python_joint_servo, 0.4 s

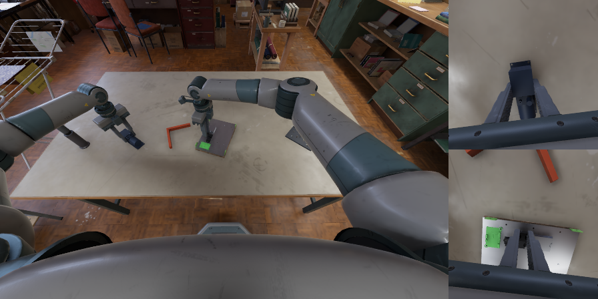R joints 79 1 -96 70 -99 80 0, 632 92 40, 0 0 -100, 94 -33 0, 16. L joints 63 59 -73 83 -104 82 78, 618 497 29, 1 2 -100, 82 -57 0, 41. Torso joints 695. Base. Head -1 56. Camera 126 2 647, 55 -1 -84, -1 -100 0
right.servo_j([1.371, 0.012, -1.675, 1.225, -1.728, 1.403, 0.004])
right.gripper.move(0.016)
left.servo_j([1.092, 1.029, -1.269, 1.452, -1.819, 1.428, 1.370])
left.gripper.move(0.041)
torso.move(0.695)
base.move(0.000, 0.000, 0.000)
head.move(-0.009, 0.986)

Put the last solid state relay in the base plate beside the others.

right.servo_j([1.365, 0.008, -1.679, 1.217, -1.732, 1.397, 0.001])
right.gripper.move(0.014)
left.servo_j([1.092, 1.022, -1.267, 1.429, -1.798, 1.435, 1.351])
left.gripper.move(0.031)
head.move(-0.011, 0.986)
